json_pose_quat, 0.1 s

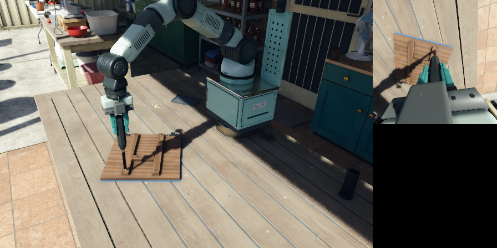R 586 81 207, 0 1 -100, 100 -10 0, 29. Camera 830 963 729, -43 -75 -49, -87 50 0
{"arm": {"position": [0.586, 0.081, 0.207], "rotation": [0.001, -0.741, -0.671, -0.003], "gripper": 0.029}}

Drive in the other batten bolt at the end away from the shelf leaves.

{"arm": {"position": [0.587, 0.082, 0.205], "gripper": 0.000}}
